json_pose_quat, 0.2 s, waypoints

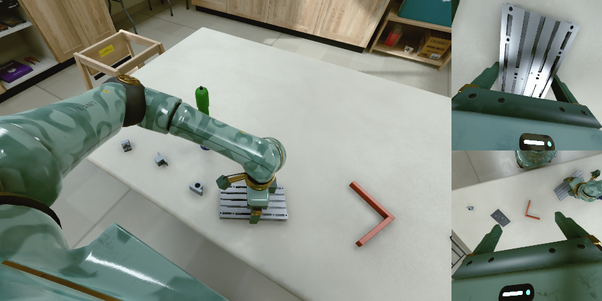R 369 -183 467, 1 0 -100, 0 100 0, 110. L 407 107 15, 0 1 -100, 88 47 0, 100. Base. Camera 137 37 590, 53 31 -79, 50 -87 0
{"right": {"position": [0.369, -0.183, 0.467], "rotation": [0.004, -0.001, 1.000, 0.002], "gripper": 0.110}, "left": {"position": [0.407, 0.107, 0.015], "rotation": [0.002, -0.514, -0.858, -0.003], "gripper": 0.100}, "base": [0.000, 0.000, 0.000]}

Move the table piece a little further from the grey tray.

{"left": {"position": [0.407, 0.106, 0.013], "gripper": 0.110}}
